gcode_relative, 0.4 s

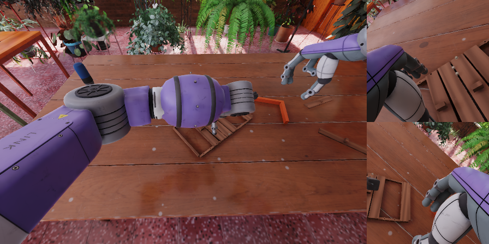R 485 -300 253, 0 0 -100, 98 21 0, 48, tips 15 15 124, 24 78 125, 6 78 125, -10 40 66. L 532 -84 63, 2 -1 -100, -80 -60 -1, 96, tips 15 12 123, 21 -105 125, 4 -106 125, -13 -107 122. Base. Head -1 50. Camera 182 -2 479, 64 -1 -77, -2 -100 0

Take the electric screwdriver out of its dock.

T1 G91 G1 X0.0 Y0.0 Z0.0 A0.0 B0.0 C0.0 S47.4
T2 G91 G1 X0.5 Y1.0 Z2.5
T2 M100 (thumb) -0.1 -0.9 -0.2
